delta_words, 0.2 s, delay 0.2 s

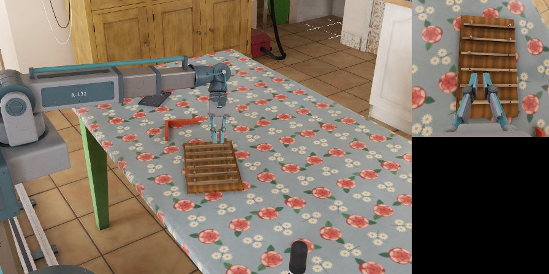R 27 839 1450, -2 84 -54, -99 -10 -13, 11. Base. Camera 914, -1 50 87, 100 2 0

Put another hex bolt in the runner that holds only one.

R left 54 up 4 away 97 tipaway 11 ccw 7 tipleft 12
